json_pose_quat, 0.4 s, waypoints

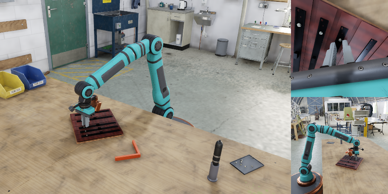R 734 -167 44, -1 -3 -100, 0 -100 3, 16. Base. Camera 1671 807 858, -77 -47 -43, -54 84 5
{"arm": {"position": [0.734, -0.167, 0.044], "rotation": [0.017, 1.000, 0.000, -0.003], "gripper": 0.016}, "base": [0.000, 0.000, 0.000]}

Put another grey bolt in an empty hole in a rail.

{"arm": {"position": [0.688, -0.015, 0.069], "rotation": [0.028, 0.978, 0.197, -0.070]}}
